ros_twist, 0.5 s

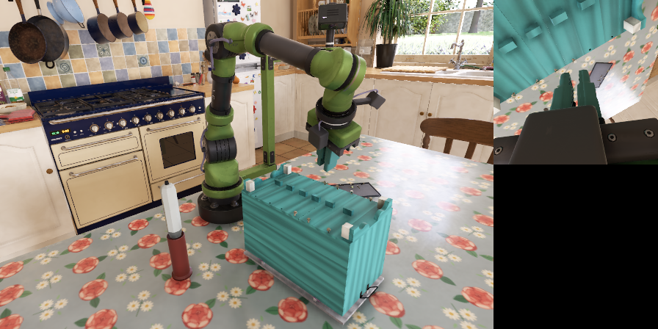R 344 61 254, -33 32 -89, -93 4 36, 10. Camera 718 -415 500, -75 53 -39, 59 80 -5

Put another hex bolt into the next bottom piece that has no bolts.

twist: {linear: {x: -0.062, y: 0.204, z: -0.054}, angular: {x: -0.60, y: 0.24, z: -0.13}}
gripper: {position: 0.010}
